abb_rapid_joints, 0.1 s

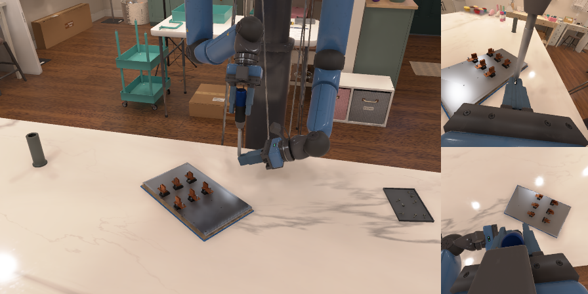R joints -45 -7 129 -22 -98 38, 392 -16 266, 51 0 -86, 0 -100 0, 35. L joints -3 -3 73 70 -80 72, 381 -4 97, 1 -93 -37, -100 -1 0, 3. Torso joints 785. Camera 1369 166 747, -83 -20 -52, -24 97 0
T_ROB_R: MoveAbsJ [-45.2,-7.1,128.6,-21.5,-98.4,37.8], vmax, fine, tool0;
T_ROB_R: g_MoveTo 35.0;
T_ROB_L: MoveAbsJ [-2.5,-3.3,73.0,70.2,-80.4,71.9], vmax, fine, tool0;
T_ROB_L: g_MoveTo 2.8;
Set_torso [785.1];

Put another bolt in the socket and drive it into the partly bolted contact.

T_ROB_R: MoveAbsJ [-45.2,-7.3,128.5,-21.6,-98.0,37.9], vmax, fine, tool0;
T_ROB_R: g_MoveTo 0.4;
T_ROB_L: MoveAbsJ [-0.9,0.2,61.7,79.4,-83.3,62.5], vmax, fine, tool0;
T_ROB_L: g_MoveTo 5.4;
